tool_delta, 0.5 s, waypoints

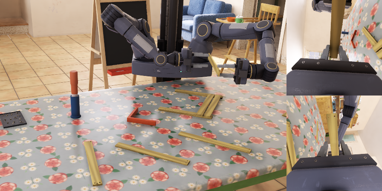R 317 465 1721, 100 0 -1, 0 -100 1, 42. L 354 466 1557, -100 -1 2, -1 100 0, 30. Base. Camera 1446, 1 36 93, 100 -2 0

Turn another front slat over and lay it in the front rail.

R504498520499499501500 L500500500500500500491 B500500500
